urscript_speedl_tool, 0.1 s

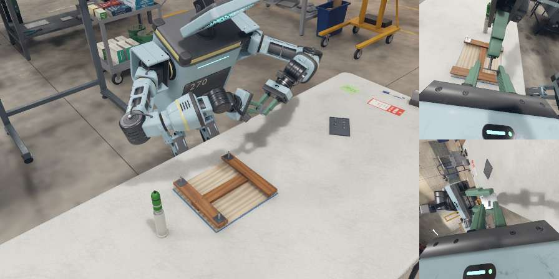R 143 811 1269, 68 51 53, -40 86 -31, 18. L 169 832 1288, -68 51 -53, -62 0 79, 37. Base. Camera 1122, -3 60 80, 100 4 0

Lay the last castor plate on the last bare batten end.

speedl(in_tool([0.004, 0.003, 0.040, 0.07, -0.03, -0.04]), a=5) # right
rq_move(213) # right
speedl(in_tool([0.000, 0.000, 0.000, 0.00, 0.00, 0.00]), a=5) # left
rq_move(192) # left
set_base([0.000, 0.000, 0.00])
